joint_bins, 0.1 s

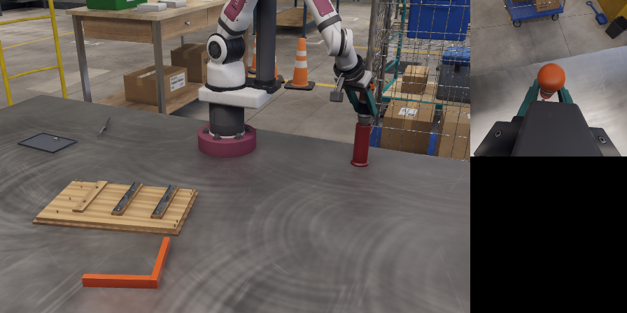R joints -73 25 118 37 59 -144, -40 378 913, -58 20 -79, 31 95 0, 34. Camera 1176 582 1318, -82 -39 -41, -42 91 -1

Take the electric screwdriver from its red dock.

128 124 126 123 133 132 79
